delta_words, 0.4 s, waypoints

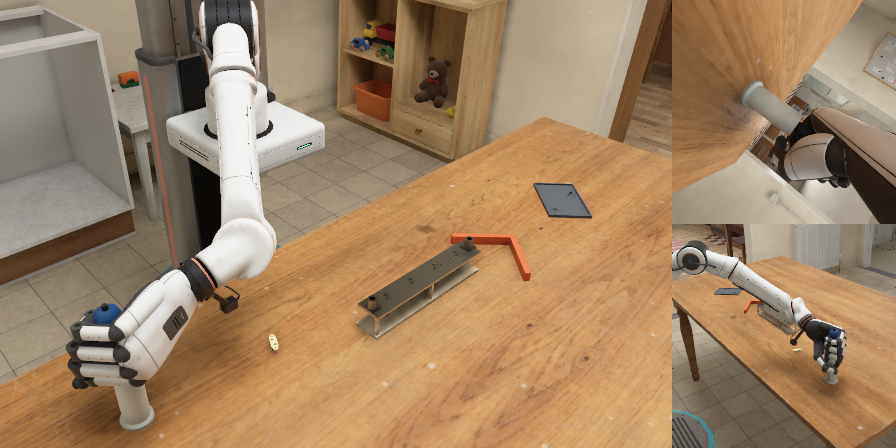R -365 603 584, -98 17 -4, 8 20 -98, 0, tips 49 92 145, 29 59 90, 8 57 90, -14 51 85, -32 48 81. Base. Camera 717, 1 55 84, 100 -1 0

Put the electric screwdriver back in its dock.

R left 1 down 2 tipaway 0t499501500i500499497m499506498r499511495l501508492 B500500500
